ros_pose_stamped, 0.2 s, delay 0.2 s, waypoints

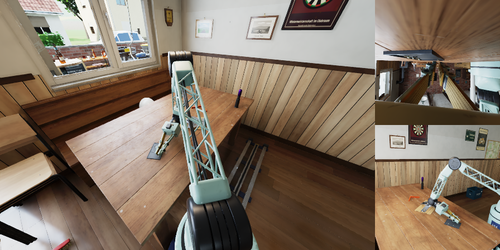R 512 -235 794, -20 94 -29, -98 -18 11, 11. Base. Head -56 37. Camera 29 138 1456, 45 -67 -60, -83 -56 0
pose: {position: {x: 0.5120, y: -0.2350, z: 0.7936}, orientation: {x: -0.594, y: 0.539, z: 0.484, w: 0.349}}
gripper: {position: 0.0105}
base: {forward: 0.0000, left: 0.0000, turn_left: 0.000}
head: {pan: -0.981, tilt: 0.641}

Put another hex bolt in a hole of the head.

pose: {position: {x: 0.5120, y: -0.2349, z: 0.7891}, orientation: {x: -0.594, y: 0.539, z: 0.484, w: 0.349}}
base: {forward: 0.0002, left: 0.0004, turn_left: 0.000}
head: {pan: -0.970, tilt: 0.643}
